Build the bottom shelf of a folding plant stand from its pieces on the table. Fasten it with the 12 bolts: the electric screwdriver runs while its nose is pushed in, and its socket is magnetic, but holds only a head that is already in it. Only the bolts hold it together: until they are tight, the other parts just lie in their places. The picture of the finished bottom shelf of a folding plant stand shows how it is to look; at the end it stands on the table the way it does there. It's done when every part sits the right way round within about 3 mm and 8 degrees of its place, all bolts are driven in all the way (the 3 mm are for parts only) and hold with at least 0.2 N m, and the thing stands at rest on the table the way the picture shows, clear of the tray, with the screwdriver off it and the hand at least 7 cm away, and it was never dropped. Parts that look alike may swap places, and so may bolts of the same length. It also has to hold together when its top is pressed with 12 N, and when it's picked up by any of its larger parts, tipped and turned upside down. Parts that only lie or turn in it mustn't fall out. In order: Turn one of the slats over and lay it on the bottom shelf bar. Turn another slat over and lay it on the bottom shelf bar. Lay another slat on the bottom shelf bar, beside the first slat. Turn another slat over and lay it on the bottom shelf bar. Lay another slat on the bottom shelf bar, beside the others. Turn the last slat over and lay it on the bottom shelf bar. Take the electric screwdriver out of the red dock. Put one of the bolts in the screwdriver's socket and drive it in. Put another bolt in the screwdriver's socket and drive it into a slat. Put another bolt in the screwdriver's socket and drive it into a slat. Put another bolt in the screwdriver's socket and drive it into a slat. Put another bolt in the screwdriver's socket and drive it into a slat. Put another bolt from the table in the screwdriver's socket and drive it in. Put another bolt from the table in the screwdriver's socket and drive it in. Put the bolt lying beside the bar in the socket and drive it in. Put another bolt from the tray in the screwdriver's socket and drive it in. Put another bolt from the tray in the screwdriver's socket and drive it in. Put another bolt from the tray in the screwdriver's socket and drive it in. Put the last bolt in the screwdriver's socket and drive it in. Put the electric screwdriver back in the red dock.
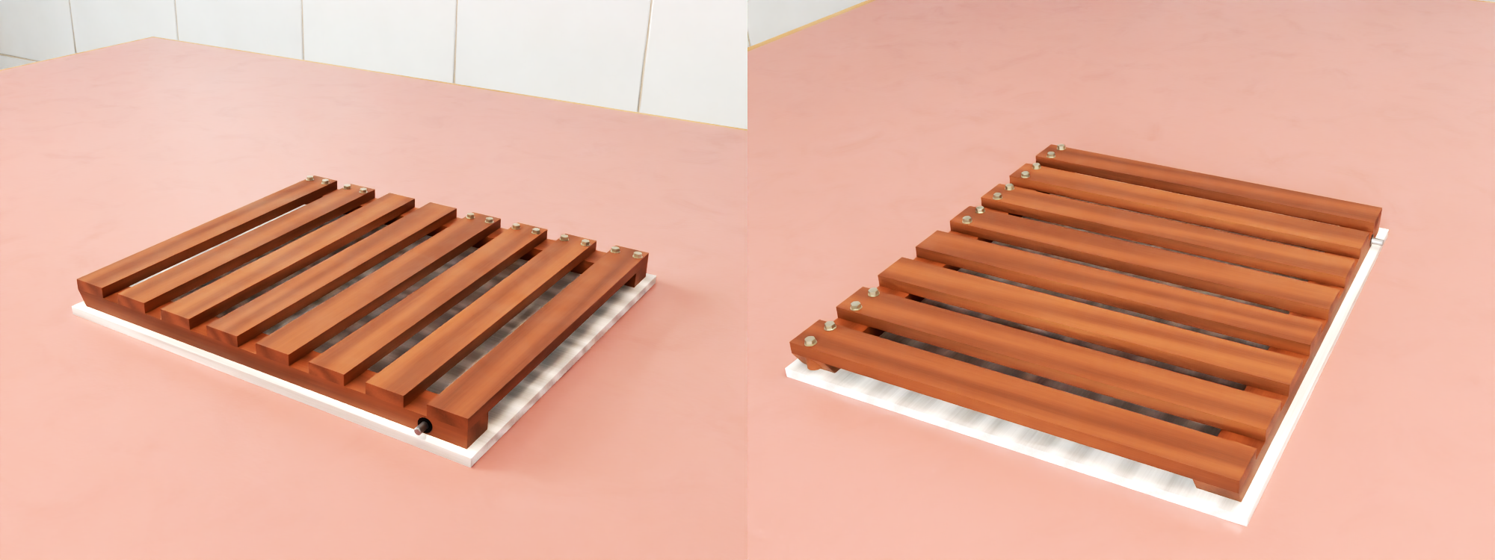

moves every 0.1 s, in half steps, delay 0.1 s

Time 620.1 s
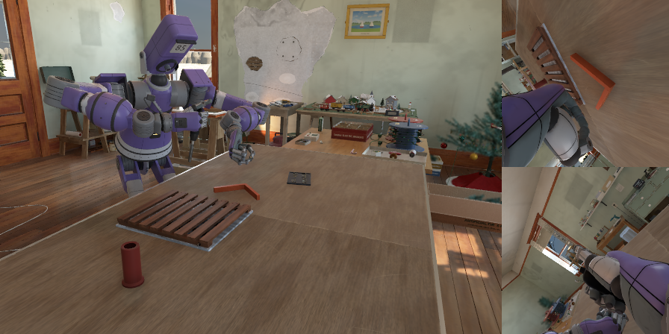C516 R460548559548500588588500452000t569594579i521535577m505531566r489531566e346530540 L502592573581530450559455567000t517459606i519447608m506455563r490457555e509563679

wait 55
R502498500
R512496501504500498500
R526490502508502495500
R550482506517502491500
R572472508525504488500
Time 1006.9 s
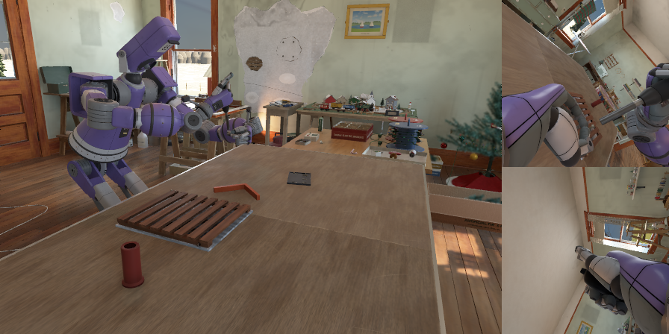C516 R473521595504446584597483484000t567595579i521534577m505530565r489529563e379546537 L478574594417504444444486582000t518460606i519448608m506455563r490457556e443588679

hold
hold
hold
R500498500500500500500
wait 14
Lt503485491
hold
hold
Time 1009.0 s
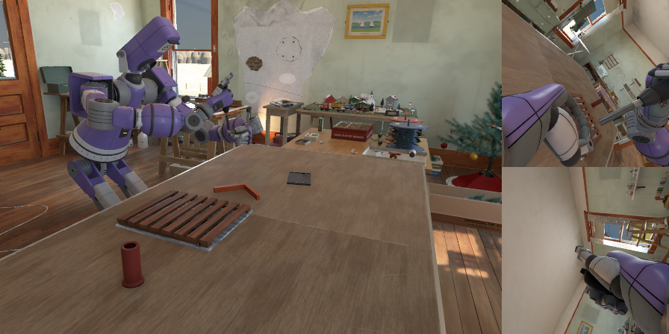C516 R473522595504445584597483484000t567595579i521534577m505530565r489529563e379546537 L478574594417504444444486582000t518460606i519448608m506455563r490457556e443588679

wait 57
L498496498500504502500
L498492496502508504500
L498490496502510504500
L498490496502510504500
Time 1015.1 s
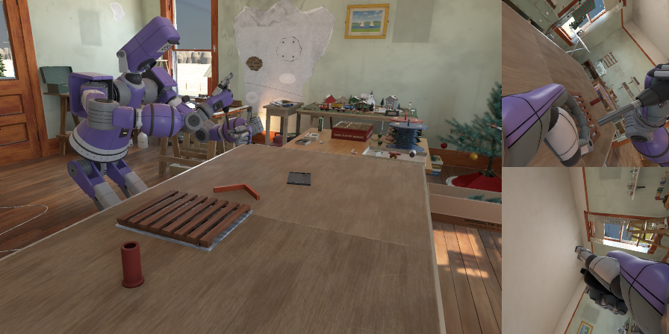C516 R473522595504445584597483484000t567595579i521534577m505530565r489529563e379546537 L477573594415503447447485583000t518460606i519448608m506455563r490457556e443586678

L498492498
L498494498
L498498500500498500500
L498498500498496500500
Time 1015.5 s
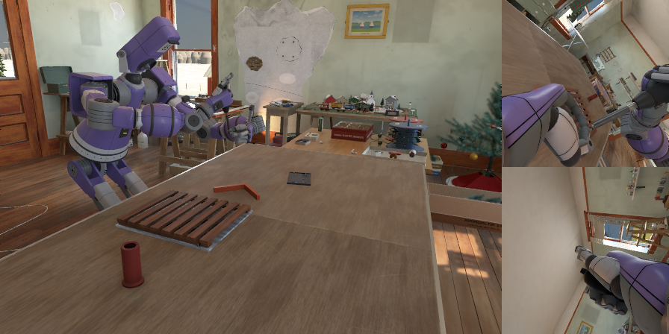C516 R473522595504445584597483484000t567595579i521534577m505530565r489529563e379546537 L477571593413502451451483586000t518460606i519448608m506455563r490457556e445583676

Rr500501498 L500498502
L500496502500498498500
R500500500 L500496502500498498500
L498498502
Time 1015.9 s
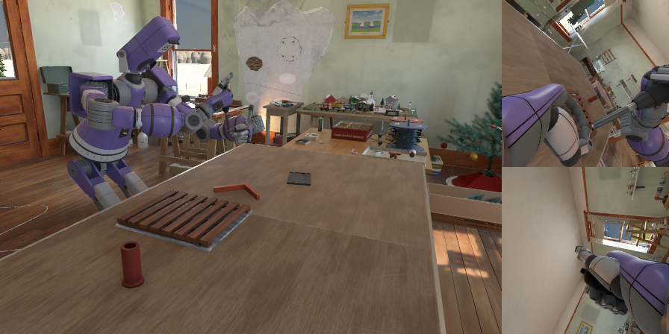C516 R473522595504445584597483484000t567595579i521534577m505530565r489529563e379546537 L477571594414502449449484585000t518460606i519448608m506455563r490457556e444585677

L496500500500498500500i503516488
L496500496
L498500496500498500500
L500500494
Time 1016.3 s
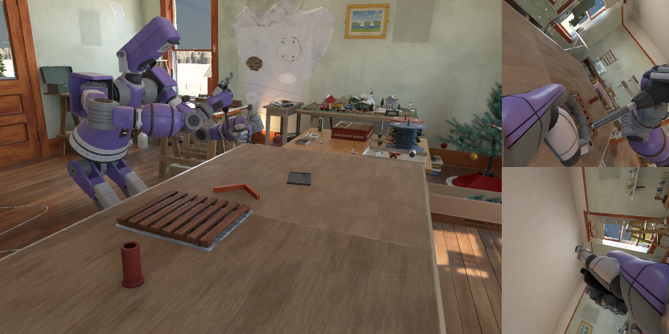C516 R473522595504445584597483484000t567595579i521534577m505530565r489529562e379546537 L476571593415503448448484584000t518460606i519448608m506455563r490457556e444586678

L502498496
L504498498
L504496502498498498500
L504496504
